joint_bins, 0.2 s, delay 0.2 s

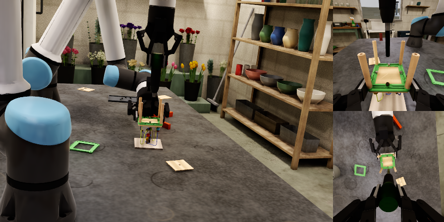R joints 33 -2 102 100 90 138, 383 -54 280, 0 0 -100, 97 -26 0, 34. L joints 7 28 138 157 15 80, 392 6 81, -17 -95 -26, -99 17 0, 74. Camera 67 -1169 439, 30 92 -26, 95 -28 10

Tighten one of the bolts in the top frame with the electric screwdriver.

128 128 128 128 128 128 73 128 128 128 128 128 128 192
